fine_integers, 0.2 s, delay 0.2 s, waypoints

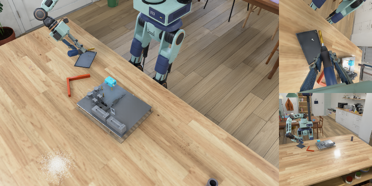R 495 -138 853, -33 60 -73, -44 59 68, 29. Base. Camera 1016 913 1765, -45 -48 -75, -72 69 0
49451,-13832,85271,8250,-26676,-10745,2918,0,0,0

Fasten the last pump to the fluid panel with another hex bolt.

49153,-16314,86771,4247,-28589,-6634,0,1,-24,2
